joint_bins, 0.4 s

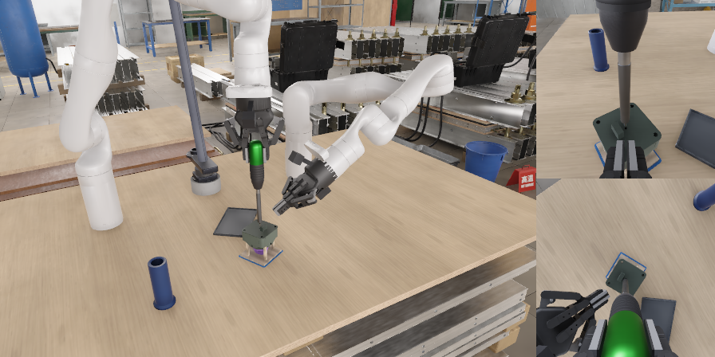R joints 46 27 6 77 -2 76 -72, 425 5 280, 1 0 -100, -52 -86 0, 32. L joints -43 80 -78 117 43 26 52, 430 67 124, -5 -84 -54, -100 7 -1, 2. Camera 1184 -330 605, -82 39 -43, 45 89 -3

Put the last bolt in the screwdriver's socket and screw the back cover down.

128 128 128 130 128 126 128 1 128 128 128 128 128 128 128 18
